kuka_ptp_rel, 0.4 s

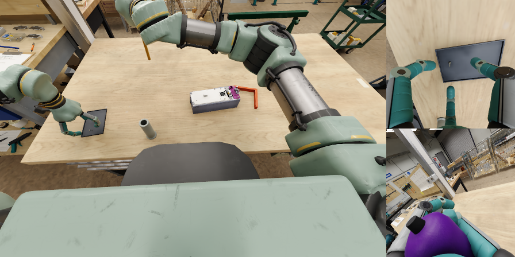R joints 90 3 -80 91 26 -69 -110, 654 190 393, 86 50 -2, 21 -40 -89, 9, tips 0 0 136, -14 -8 56, 18 -12 84. L joints 108 74 -124 106 -116 87 36, 406 457 44, -2 2 -100, 86 50 -1, 73, tips 0 52 147, 35 -20 143, -35 -20 142. Torso joints 281. Base. Camera 92 0 539, 49 -3 -87, -5 -100 0

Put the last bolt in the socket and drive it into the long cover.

R: GRIP(0.0)
L: PTP_REL {A1 -0.69, A2 0.59, A3 0.02, A4 0.43, A5 -0.06, A6 -1.33, A7 -0.99}
L: GRIP(38.6)
L: SET_thumb({thumb_x 0.0, thumb_y -15.1, thumb_z -11.6})
L: SET_index({index_x -12.9, index_y 7.0, index_z -6.2})
L: SET_middle({middle_x 13.3, middle_y 7.3, middle_z -5.2})
